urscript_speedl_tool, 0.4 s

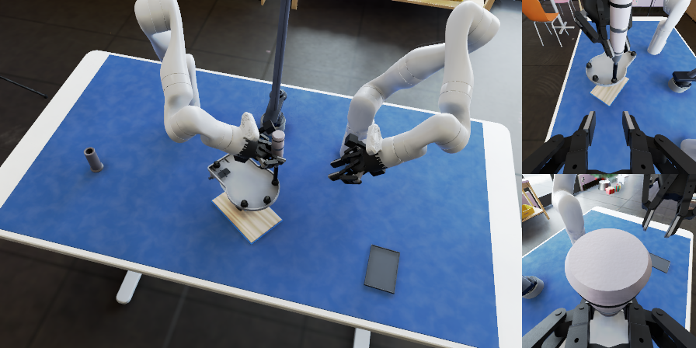R 59 972 775, 74 64 21, 28 0 -96, 34. L 230 959 714, -69 70 17, 24 0 97, 39. Camera 1309, 1 81 59, 100 -2 0

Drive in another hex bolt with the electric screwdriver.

speedl(in_tool([-0.004, -0.003, 0.002, 0.00, 0.00, 0.00]), a=5) # right
rq_move(255) # right
speedl(in_tool([0.000, 0.000, 0.000, 0.00, 0.00, 0.00]), a=5) # left
rq_move(140) # left
